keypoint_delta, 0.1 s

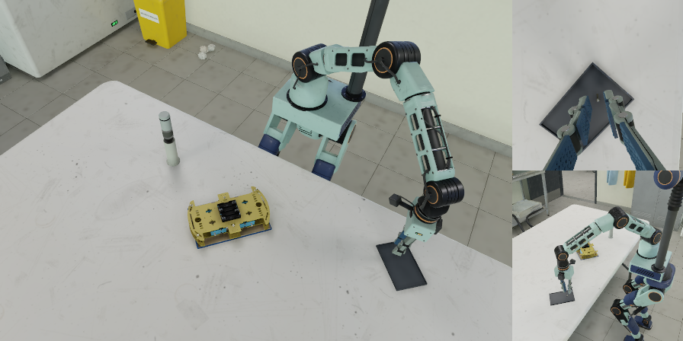R 456 1014 559, -5 100 4, 36 -2 93, 22. Base. Camera 1830, 3 77 63, 100 -3 0

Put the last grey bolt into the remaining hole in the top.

R506505498507500494513501491 B500500500
